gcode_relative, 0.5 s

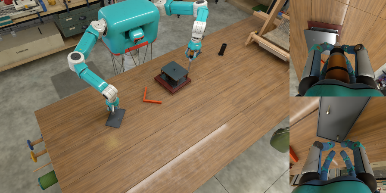R 495 -403 827, -23 10 -97, -91 -37 17, 24, tips 0 -19 123, 19 0 123, 0 19 123, -18 0 123. L 541 183 1019, 2 -1 -100, 47 88 1, 28, tips 0 20 122, 22 0 122, 0 -21 122, -19 0 121. Base. Camera 1206 -613 1845, -52 33 -79, 53 85 0

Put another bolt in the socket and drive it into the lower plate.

T1 G91 G1 X0.0 Y0.0 Z0.0 A0.0 B0.0 C0.0 S24.8
T2 G91 G1 X0.1 Y1.5 Z3.0 A0.0 B0.0 C0.0 S13.2
T2 M100 (thumb) 0.0 -0.1 0.0
T2 M100 (index) 0.0 0.0 -1.0
T2 M100 (middle) 0.0 -1.0 0.0
T2 M100 (ring) 0.0 1.0 0.0
